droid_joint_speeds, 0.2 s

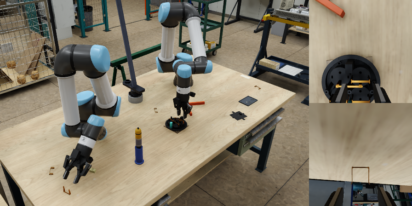R joints -49 28 149 225 108 -165, 407 -721 66, 24 -72 -65, 95 31 0, 53. L joints 35 17 110 128 90 123, 423 0 92, 0 0 -100, 100 -3 0, 40. Camera 1393 -1133 1067, -62 59 -52, 68 73 0

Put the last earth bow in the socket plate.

[-0.03, 0.09, -0.04, 0.05, -0.02, -0.02, 0.38, 0.00, 0.00, 0.00, 0.00, 0.00, 0.00, 0.53]
